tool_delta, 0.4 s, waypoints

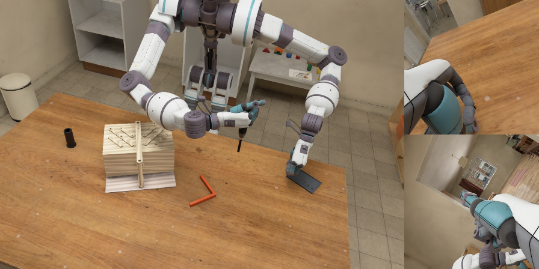R 265 695 1002, 65 -11 75, 75 -5 -66, 0, tips 85 117 99, 32 51 85, 7 49 79. L 499 1082 1017, -18 98 2, 14 1 99, 0, tips 24 -50 133, 28 -66 135, 9 -55 83. Base. Camera 1150, 6 65 75, 100 -8 0

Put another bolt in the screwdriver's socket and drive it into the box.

R500500500500499500500t499501500i501501497m500502496 L550479482501534500501t501498499i501503499m500501500
